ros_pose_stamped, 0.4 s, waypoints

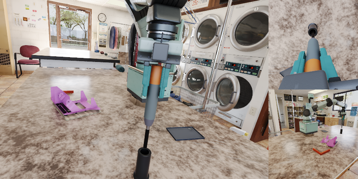R 302 538 268, 0 1 -100, 87 -50 0, 30. Camera 500 835 371, -42 -86 -28, -91 41 10
pose: {position: {x: 0.3018, y: 0.5384, z: 0.2676}, orientation: {x: -0.866, y: -0.499, z: -0.004, w: 0.002}}
gripper: {position: 0.0296}

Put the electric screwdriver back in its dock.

pose: {position: {x: 0.3042, y: 0.5415, z: 0.2245}, orientation: {x: -0.866, y: -0.499, z: -0.004, w: 0.002}}
gripper: {position: 0.0000}
